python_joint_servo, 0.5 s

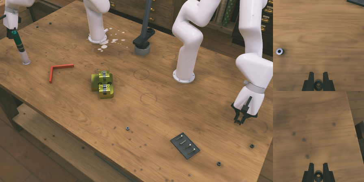R joints -6 33 -51 119 73 43 -98, 427 -748 69, 42 -5 -91, -13 -99 -1, 15. L joints 24 -25 -100 148 1 22 -78, 239 699 69, 42 0 -91, 0 -100 0, 15. Camera 1063 694 947, -57 -39 -72, -57 82 1
right.servo_j([-0.104, 0.581, -0.883, 2.069, 1.273, 0.750, -1.714])
right.gripper.move(0.015)
left.servo_j([0.415, -0.428, -1.737, 2.589, 0.009, 0.379, -1.364])
left.gripper.move(0.015)

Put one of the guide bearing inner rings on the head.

right.servo_j([-0.103, 0.579, -0.884, 2.069, 1.272, 0.749, -1.713])
right.gripper.move(0.008)
left.servo_j([0.497, -0.445, -1.827, 2.593, -0.007, 0.338, -1.366])
left.gripper.move(0.008)
